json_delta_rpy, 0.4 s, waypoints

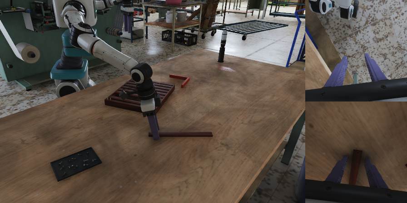R 377 -746 14, 20 -3 -98, 17 99 0, 51. L 350 281 219, -1 0 -100, -34 94 1, 51. Base. Camera 235 -1488 559, 15 87 -47, 99 -17 0

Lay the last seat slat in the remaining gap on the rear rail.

{"right": {"position": {"x": -0.7, "y": 0.3, "z": 1.0}, "rotation": {"roll": -0.4, "pitch": 0.0, "yaw": 0.0}, "grip": 0.00}, "left": {"position": {"x": 0.0, "y": 0.1, "z": 0.1}}, "base": {"forward": -0.1, "left": 0.0, "turn_left": 0.0}}
